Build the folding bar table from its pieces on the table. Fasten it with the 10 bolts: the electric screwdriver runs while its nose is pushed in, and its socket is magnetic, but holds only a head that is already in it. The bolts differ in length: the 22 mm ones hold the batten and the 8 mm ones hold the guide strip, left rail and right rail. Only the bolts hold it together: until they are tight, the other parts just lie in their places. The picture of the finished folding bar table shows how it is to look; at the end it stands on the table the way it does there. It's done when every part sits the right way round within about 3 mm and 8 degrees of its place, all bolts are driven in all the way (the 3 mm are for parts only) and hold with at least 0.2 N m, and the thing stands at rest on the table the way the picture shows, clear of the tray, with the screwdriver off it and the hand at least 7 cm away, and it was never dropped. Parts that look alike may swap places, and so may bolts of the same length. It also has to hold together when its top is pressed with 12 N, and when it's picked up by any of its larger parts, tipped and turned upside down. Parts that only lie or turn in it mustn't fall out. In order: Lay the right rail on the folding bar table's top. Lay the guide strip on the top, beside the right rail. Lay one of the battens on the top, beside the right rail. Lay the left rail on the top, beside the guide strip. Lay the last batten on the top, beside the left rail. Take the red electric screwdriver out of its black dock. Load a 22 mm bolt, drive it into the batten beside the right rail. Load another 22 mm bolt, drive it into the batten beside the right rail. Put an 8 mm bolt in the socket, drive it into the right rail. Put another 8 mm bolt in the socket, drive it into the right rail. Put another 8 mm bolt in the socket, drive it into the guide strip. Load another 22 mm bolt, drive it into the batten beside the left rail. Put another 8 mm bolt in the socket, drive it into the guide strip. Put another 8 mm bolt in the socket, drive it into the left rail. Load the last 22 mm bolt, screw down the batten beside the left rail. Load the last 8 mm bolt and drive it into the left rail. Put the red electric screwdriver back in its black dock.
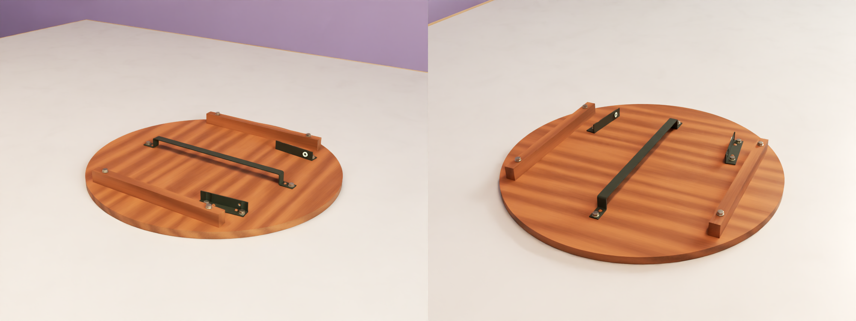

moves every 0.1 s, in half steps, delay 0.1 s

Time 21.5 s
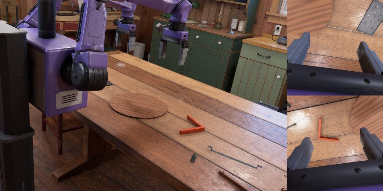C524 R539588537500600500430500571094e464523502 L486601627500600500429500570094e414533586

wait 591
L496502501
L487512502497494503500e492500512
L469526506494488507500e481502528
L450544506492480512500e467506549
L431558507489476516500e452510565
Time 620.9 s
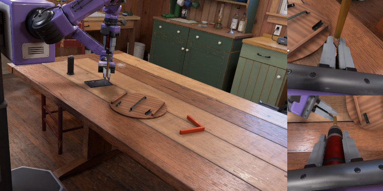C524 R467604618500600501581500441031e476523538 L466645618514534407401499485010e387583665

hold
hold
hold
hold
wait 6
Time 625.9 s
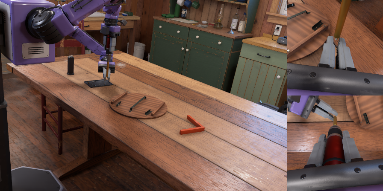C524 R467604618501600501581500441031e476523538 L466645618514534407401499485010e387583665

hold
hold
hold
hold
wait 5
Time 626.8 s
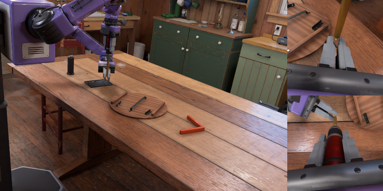C524 R467604618501600501581500441031e476523538 L466645618514534407401499485010e387583665

hold
L499500502
L497504518
L494510536502500499500
L493514552510506488500
R501498498 L492516556521514477500
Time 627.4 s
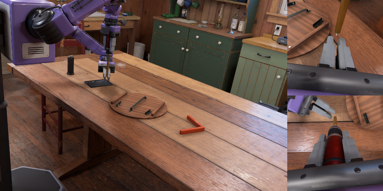C524 R467604618501600501581500441031e476523538 L466646623514535407401501486010e387583665

R511500484500502500500 L494514548532520463500
R527504466500504500500 L496512536538524455500
R546510441500506500500e523510444 L497512530541528452500
R560514424500508500500 L500510529543532452500
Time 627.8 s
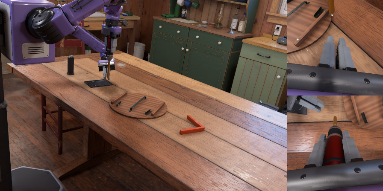C524 R471605613501600501580500439031e478523533 L465649631512550414404526502010e386579668

R565526413498510501500 L500510529544534455500e492468514
R565536413498510501500 L500510529544536455500
R562548416498508499500 L500510529544538457500
R556554423500508500500e521538429 L499508531543540458500
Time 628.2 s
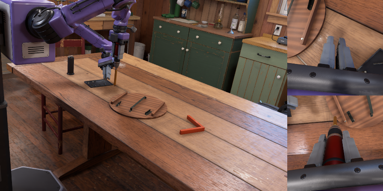C524 R482610599500600500576500435031e483526520 L465651636512568427417547531010e385574670

R543560440 L498508529542544462500
R527562458500504500500 L497508530544546465500
R512554479498502499500 L497510530543548467500
R503544490 L497510532542548469500
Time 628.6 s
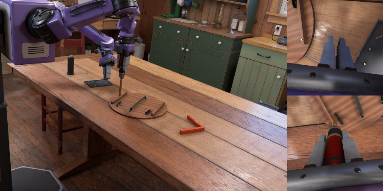C524 R488621590500600500574500433031e485532513 L465652641511582443441551563010e384568671

R499526498 L497508532541550472500
L497508530543552475500
L499506531542554479500e505478497
L499504531543556481500
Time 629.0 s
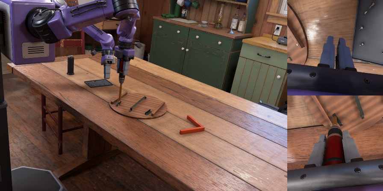C524 R488625590500600500574500433031e486534514 L465654646510592462472539588010e385563671

L497504530542556485500
L499504531541556487500
L497506530541556489500
L499506531540554491500
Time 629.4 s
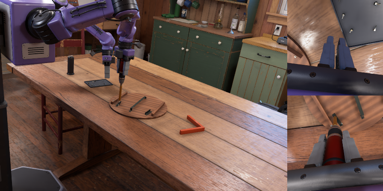C524 R488625590500600500574500433031e486534514 L465654652509598482506517598010e387559669

L499522525533546493500e511498491
L501540519524532495500
L499550510513518498500
L499546504
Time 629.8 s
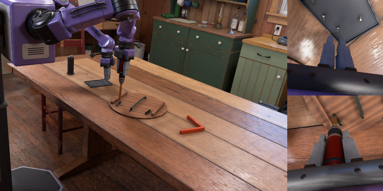C524 R488625590500600500574500433031e486534514 L465660655510599496528501596010e389560668

L498530501
R498498499
hold
hold
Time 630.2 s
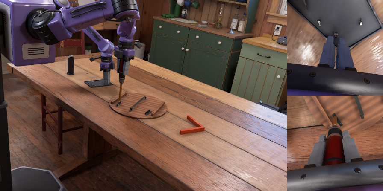C524 R488625590500600500574500433031e486534514 L464664655510599497529500596010e390563667

hold
hold
hold
hold
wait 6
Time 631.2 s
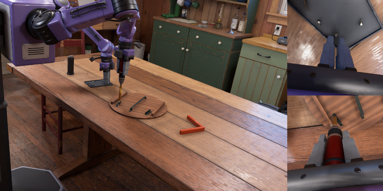C524 R488625590500600500574500433031e486534514 L464664655510599497529500596010e390563667

hold
hold
hold
hold
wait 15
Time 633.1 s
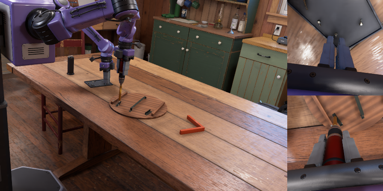C524 R488625590500600500574500433031e486534514 L464664655510599497529500596010e390563667

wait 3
R499500502
R499504504
R499506504
R499506502
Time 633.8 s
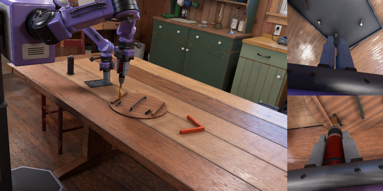C524 R488625590500600500574500433031e486534515 L464664655510599497529500596010e390563667

R500504500
R500502500
R500502500
R499502502
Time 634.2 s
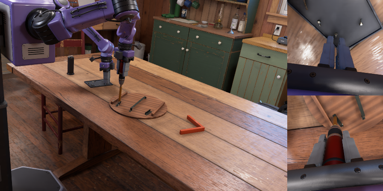C524 R488626590500600500574500433031e486535515 L464664655510599497529500596010e390563667

R499502502
hold
hold
hold
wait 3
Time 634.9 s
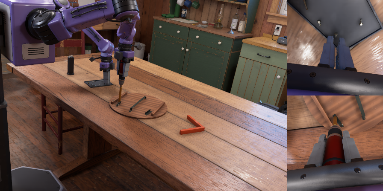C524 R488627590500600499574499433031e486535515 L464664655510599497529500596010e390563667

R500498500502500499500
hold
hold
hold
